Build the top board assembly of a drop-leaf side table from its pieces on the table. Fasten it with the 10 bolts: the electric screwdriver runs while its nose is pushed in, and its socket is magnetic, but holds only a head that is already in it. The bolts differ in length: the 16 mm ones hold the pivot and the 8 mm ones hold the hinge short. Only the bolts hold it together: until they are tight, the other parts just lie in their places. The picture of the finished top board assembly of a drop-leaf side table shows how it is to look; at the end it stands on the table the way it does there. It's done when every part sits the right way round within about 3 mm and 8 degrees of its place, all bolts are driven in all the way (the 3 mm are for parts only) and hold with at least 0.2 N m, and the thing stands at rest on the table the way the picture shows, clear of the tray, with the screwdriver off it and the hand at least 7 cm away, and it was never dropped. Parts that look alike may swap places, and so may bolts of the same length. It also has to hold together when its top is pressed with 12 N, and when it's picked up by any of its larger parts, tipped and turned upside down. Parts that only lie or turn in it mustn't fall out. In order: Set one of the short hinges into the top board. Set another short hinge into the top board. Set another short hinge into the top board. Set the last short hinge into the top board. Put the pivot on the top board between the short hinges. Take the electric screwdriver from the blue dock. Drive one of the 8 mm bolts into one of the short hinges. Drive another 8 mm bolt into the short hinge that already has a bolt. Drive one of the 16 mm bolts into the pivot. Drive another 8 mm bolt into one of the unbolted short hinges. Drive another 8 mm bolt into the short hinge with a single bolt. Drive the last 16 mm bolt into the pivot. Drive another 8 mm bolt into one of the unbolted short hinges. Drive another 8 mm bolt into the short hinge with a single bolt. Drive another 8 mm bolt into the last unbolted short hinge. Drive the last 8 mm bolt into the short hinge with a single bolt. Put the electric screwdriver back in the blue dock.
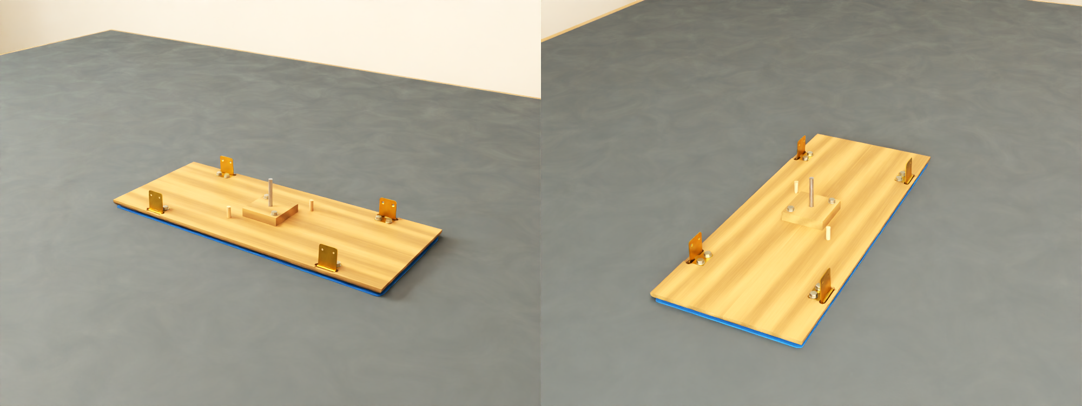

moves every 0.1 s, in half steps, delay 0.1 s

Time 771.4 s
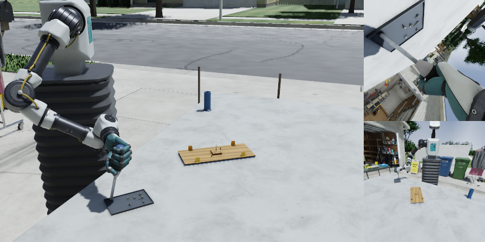C521 R442635500478506403592535481000t536563603i520536569m505534569r491531564l478530562e360587546

hold
Rr498512490
hold
hold
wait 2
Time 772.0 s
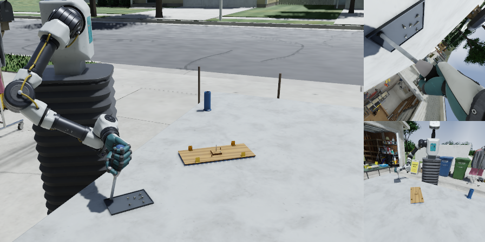C521 R442635500478506403592535481000t536563603i520536569m505534569r491531564l478530562e360587546

Ri501509486
hold
hold
hold
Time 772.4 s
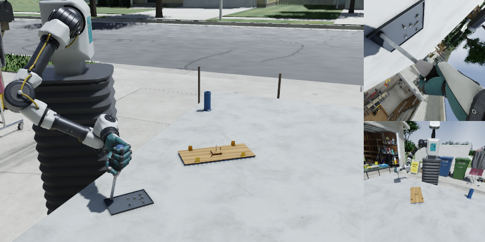C521 R442635500478506403592535481000t536563603i520536569m505534569r491531564l478530562e360587546

hold
Rl501509485
Rr499513491
hold
hold
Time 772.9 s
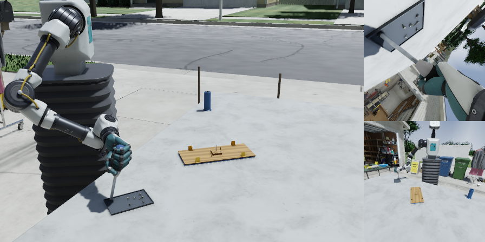C521 R442635500478506403592535481000t536563603i520536569m505534569r491531564l478530562e360587546

hold
hold
hold
hold
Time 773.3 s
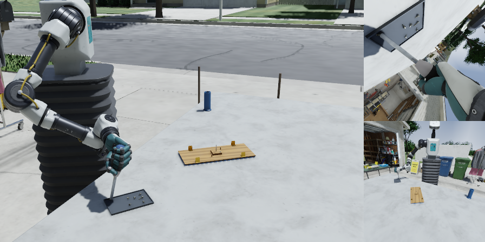C521 R442635500478506403592535481000t536563603i520536569m505534569r491531564l478530562e360587546

hold
hold
Rr498512491
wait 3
R502496504
R502492504
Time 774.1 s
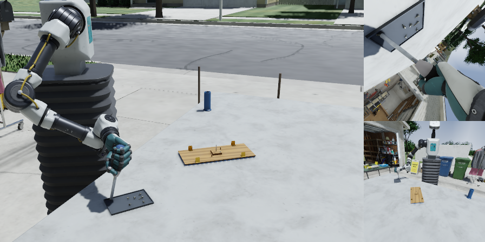C521 R442635500478506403592535481000t536563603i520536569m505534569r491531564l478530562e360587546

R502488502
R502488502
R508490500504498504500i500510486
R516494497506496510500
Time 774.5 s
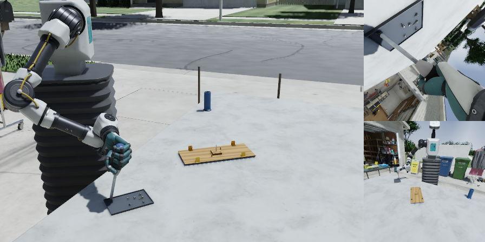C521 R442633500478506403592535481000t536563603i520536569m505534569r491531564l478530562e361586544

R530502493509494516500
R542510492513490524500
R548514490517488529500
R548518490517488531500
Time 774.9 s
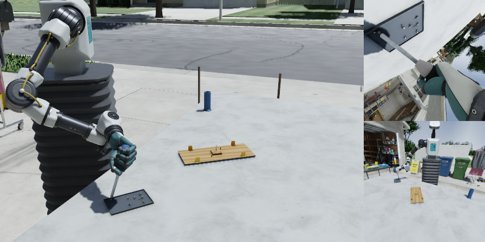C521 R449635498482510402586549489000t536563603i520536569m505534569r491531564l478530562e366586542

R546520490517488531500
R546522492517488531500
R544524494517488531500l502509485
R542526496517488531500
